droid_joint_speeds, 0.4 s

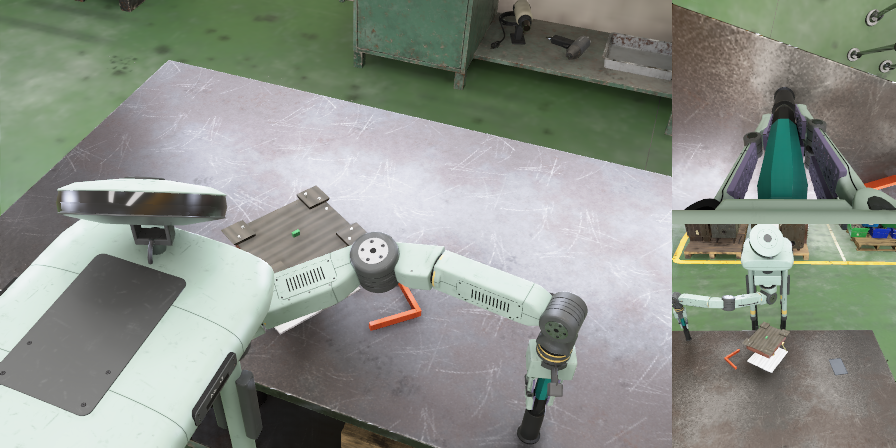R joints 45 105 97 55 74 92 64, 426 -631 142, 0 0 -100, -28 96 0, 27. Torso joints 615. Base. Camera -530 -610 1448, 67 29 -69, 39 -92 -1

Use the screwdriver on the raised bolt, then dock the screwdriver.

[-0.01, -0.01, 0.00, 0.02, 0.00, -0.01, -0.01, 1.00, 0.000, 0.000, 0.000, 0.000]
